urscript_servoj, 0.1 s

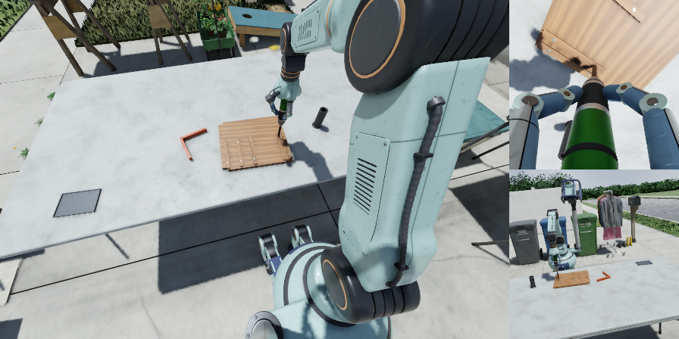R joints 4 21 88 1 60 -4, 507 -36 168, -1 0 -100, 100 -1 -1, 27, tips 0 -23 146, 19 9 146, -17 13 146. Torso joints 180. Base. Head -14 62. Camera 40 194 650, 46 -11 -88, -24 -97 0
servoj([0.0746, 0.3745, 1.5405, 0.0241, 1.0462, -0.0681])
rq_move(206)
set_thumb([0.000, -0.023, 0.146])
set_index([0.019, 0.009, 0.146])
set_middle([-0.017, 0.013, 0.146])
set_torso([0.180])
set_base([0.000, 0.000, 0.0000])
set_head([-0.2446, 1.0811])

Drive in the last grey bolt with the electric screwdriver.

servoj([0.0755, 0.3870, 1.5467, 0.0274, 1.0306, -0.0707])
rq_move(233)
set_thumb([0.000, 0.005, 0.131])
set_index([-0.015, -0.009, 0.121])
set_middle([0.016, -0.010, 0.118])
set_head([-0.2471, 1.0793])
